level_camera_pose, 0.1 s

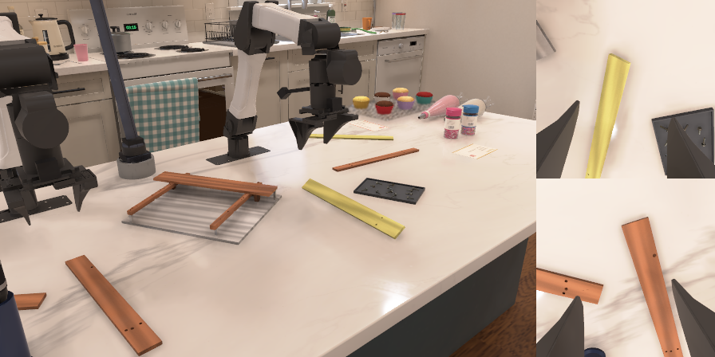R -373 328 696, 3 100 -1, 83 -2 56, 75. L 99 329 1054, 5 100 -7, 84 0 55, 75. Camera 1209, -1 37 93, 100 3 0
R407582424503600499583498556075 L525582514505600493584500555075

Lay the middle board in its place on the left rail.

R407582424503600499583498556064
